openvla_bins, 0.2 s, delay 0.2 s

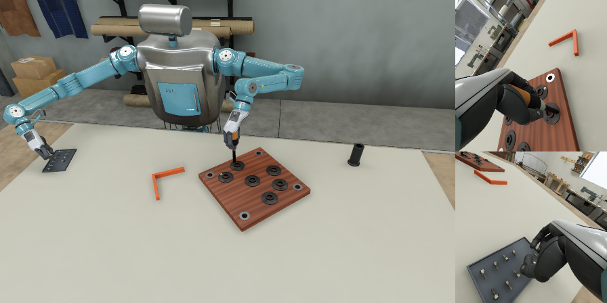R -750 22 1202, 32 67 67, 47 49 -73, 8, tips 17 30 106, 18 64 108, 6 43 74. L 22 -28 1087, 9 80 60, 51 -55 66, 20, tips 14 -23 124, 23 -59 126, 5 -56 125. Base. Camera 1550, -3 -78 -63

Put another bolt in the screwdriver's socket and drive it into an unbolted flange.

128 128 128 128 128 128 22 128 128 128 128 128 128 128 128 128 128 129 128 128 128 128 12 126 128 128 128 128 128 129 126 129 128 128 128
